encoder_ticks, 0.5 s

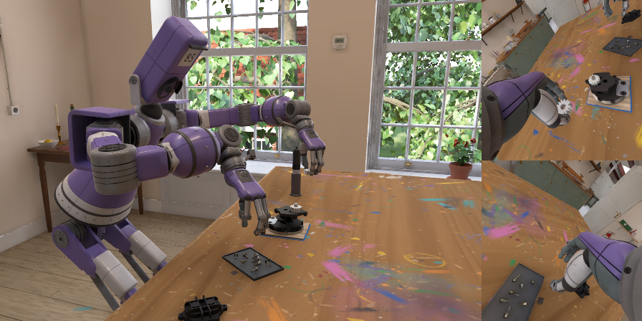R joints 121 53 -84 118 50 -104 96, 539 -241 893, 2 -8 -100, 79 -61 7, 50, tips 16 14 124, 24 80 125, 6 80 125, -10 40 66. L joints 127 55 -84 91 97 -62 -10, 599 200 929, 0 0 -100, -70 71 0, 26, tips 14 -27 124, 24 -69 125, 6 -68 125, -10 -43 56. Torso joints 305. Base. Camera 816 -1068 1256, -34 91 -22, 94 34 -1
3421,2647,1094,3396,2612,861,3138,50,16,14,124,24,80,125,6,80,125,-10,40,66,3490,2670,1092,3086,3156,1346,1936,26,14,-27,124,24,-69,125,6,-68,125,-10,-43,56,305,0,0,2048

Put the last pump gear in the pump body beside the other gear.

3421,2647,1094,3396,2612,861,3138,51,15,14,124,23,80,125,7,80,125,-10,40,66,3431,2598,1126,3082,3234,1323,1742,11,17,-47,118,22,-57,122,6,-60,122,-10,-42,56,306,0,0,2048
